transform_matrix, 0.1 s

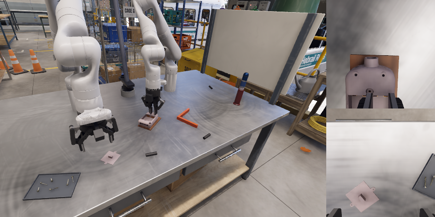R 580 -331 142, 0 0 -100, 0 -100 0, 85. L 382 0 75, -2 4 -100, 82 58 1, 19. Camera 1053 -381 554, -71 47 -52, 52 85 6
right matrix: 1.000 -0.001 -0.001 0.580 -0.001 -1.000 0.002 -0.331 -0.001 -0.002 -1.000 0.142; gripper: 0.085
left matrix: -0.575 0.818 -0.016 0.382 0.817 0.575 0.041 0.000 0.042 0.010 -0.999 0.075; gripper: 0.019

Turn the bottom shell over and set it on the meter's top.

left matrix: -0.575 0.818 -0.023 0.383 0.817 0.575 0.045 0.005 0.050 0.007 -0.999 0.072; gripper: 0.007
